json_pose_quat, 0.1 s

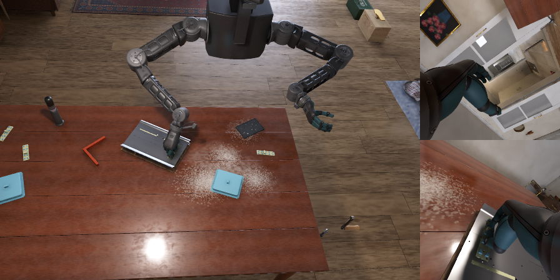R 544 -342 45, 4 -1 -100, 86 -50 4, 0, tips 18 36 106, 19 54 108, 6 45 63, -10 43 56. L 577 390 352, 42 91 0, -91 42 0, 75, tips 15 -2 125, 21 -92 126, 4 -92 125, -12 -92 122. Base. Camera 1467 -306 1419, -59 10 -80, 6 100 8
{"right": {"position": [0.544, -0.342, 0.045], "rotation": [0.017, 0.867, 0.498, 0.015], "gripper": 0.000, "thumb": [0.018, 0.036, 0.106], "index": [0.019, 0.054, 0.108], "middle": [0.006, 0.045, 0.063], "ring": [-0.010, 0.043, 0.056]}, "left": {"position": [0.577, 0.390, 0.352], "rotation": [0.595, -0.381, 0.597, 0.380], "gripper": 0.075, "thumb": [0.015, -0.002, 0.125], "index": [0.021, -0.092, 0.126], "middle": [0.004, -0.092, 0.125], "ring": [-0.012, -0.092, 0.122]}, "base": [0.000, 0.000, 0.000]}

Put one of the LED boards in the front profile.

{"right": {"position": [0.543, -0.340, 0.040], "rotation": [0.023, 0.866, 0.498, 0.023], "thumb": [0.018, 0.039, 0.104], "index": [0.020, 0.050, 0.106], "ring": [-0.010, 0.042, 0.056]}}
